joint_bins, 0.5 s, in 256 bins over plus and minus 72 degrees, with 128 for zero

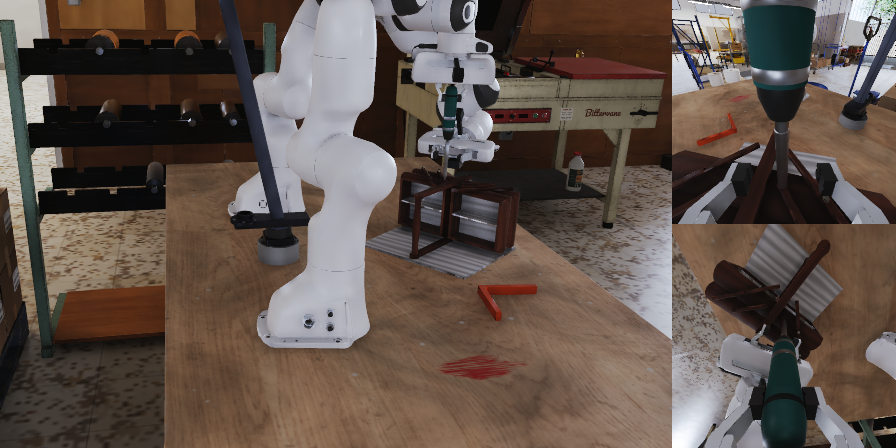R joints 25 2 24 110 -1 69 -27, 440 59 379, 0 0 -100, -97 26 0, 30. L joints -17 27 32 122 54 89 36, 451 75 223, -64 -76 -14, -76 65 0, 56. Camera -231 -1581 674, 22 91 -34, 98 -22 3

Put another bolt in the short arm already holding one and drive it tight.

128 128 128 126 128 129 128 1 128 128 128 128 128 128 128 176
